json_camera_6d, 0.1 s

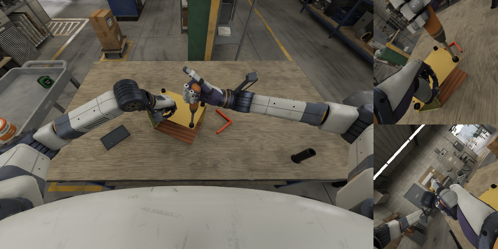R -17 -83 407, -79 44 -43, -58 -75 30, 0, tips 66 95 79, 22 35 71, 5 30 65, -11 28 62, -28 41 73. L -80 -32 584, 0 53 85, -71 60 -37, 0, tips 17 -42 107, 20 -52 108, 7 -45 66, -10 -42 59, -21 -41 53. Base. Head 0 58. Camera 719, 0 -53 -85
{"right": {"position": [-0.017, -0.083, 0.407], "rotation": [0.194, -0.491, -0.849, -0.582, -0.755, 0.303], "gripper": 0.000, "thumb": [0.066, 0.095, 0.079], "index": [0.022, 0.035, 0.071], "middle": [0.005, 0.030, 0.065], "ring": [-0.011, 0.028, 0.062], "little": [-0.028, 0.041, 0.073]}, "left": {"position": [-0.080, -0.032, 0.584], "rotation": [0.709, 0.599, -0.373, -0.706, 0.602, -0.374], "gripper": 0.000, "thumb": [0.017, -0.042, 0.107], "index": [0.020, -0.052, 0.108], "middle": [0.007, -0.045, 0.066], "ring": [-0.010, -0.042, 0.059], "little": [-0.021, -0.041, 0.053]}, "base": [0.000, 0.000, 0.000], "head": [-0.001, 1.011]}

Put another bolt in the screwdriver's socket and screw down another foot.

{"right": {"position": [-0.017, -0.082, 0.410], "rotation": [0.195, -0.493, -0.848, -0.581, -0.754, 0.305], "gripper": 0.000, "thumb": [0.064, 0.096, 0.080], "index": [0.022, 0.036, 0.067], "middle": [0.005, 0.034, 0.058], "ring": [-0.011, 0.031, 0.056], "little": [-0.028, 0.042, 0.071]}, "left": {"position": [-0.080, -0.033, 0.585], "rotation": [0.709, 0.599, -0.373, -0.706, 0.602, -0.374], "gripper": 0.000, "thumb": [0.018, -0.046, 0.104], "index": [0.020, -0.049, 0.106], "middle": [0.007, -0.045, 0.066], "ring": [-0.010, -0.042, 0.059], "little": [-0.022, -0.041, 0.054]}, "base": [0.000, 0.000, 0.000], "head": [-0.002, 1.011]}
